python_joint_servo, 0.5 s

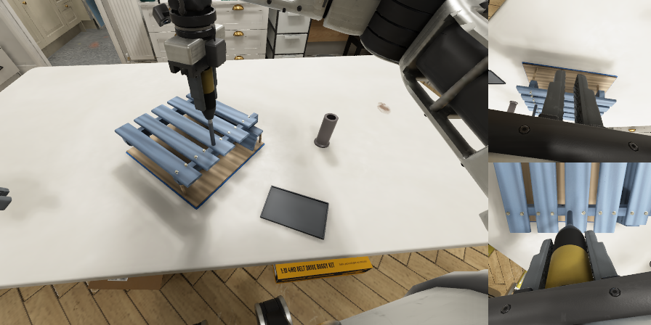R joints 100 15 -88 73 -82 97 9, 504 -43 223, 0 0 -100, 77 -64 0, 36. L joints 49 91 -45 121 108 -67 -32, 375 302 184, 25 -43 -87, 86 51 0, 12. Torso joints 349. Base. Head -15 49. Camera 116 -20 459, 63 -17 -75, -26 -97 0
right.servo_j([1.740, 0.255, -1.529, 1.269, -1.439, 1.701, 0.155])
right.gripper.move(0.036)
left.servo_j([0.864, 1.593, -0.789, 2.120, 1.885, -1.174, -0.554])
left.gripper.move(0.012)
torso.move(0.349)
base.move(0.000, 0.000, 0.000)
head.move(-0.262, 0.854)

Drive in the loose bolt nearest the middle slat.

right.servo_j([1.758, 0.215, -1.513, 1.307, -1.420, 1.712, 0.237])
right.gripper.move(0.020)
left.servo_j([0.864, 1.592, -0.788, 2.121, 1.884, -1.175, -0.552])
head.move(-0.261, 0.854)
